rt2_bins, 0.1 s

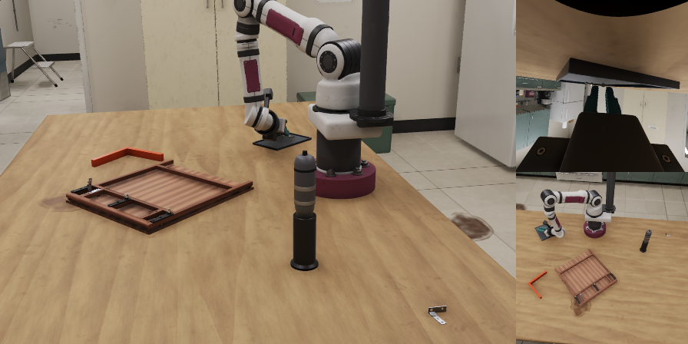R 55 -413 781, -42 -81 -41, 89 -46 0, 12. Camera 360 1285 1254, -13 -94 -33, -99 14 -2

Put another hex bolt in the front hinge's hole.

0 128 128 127 128 128 128 217
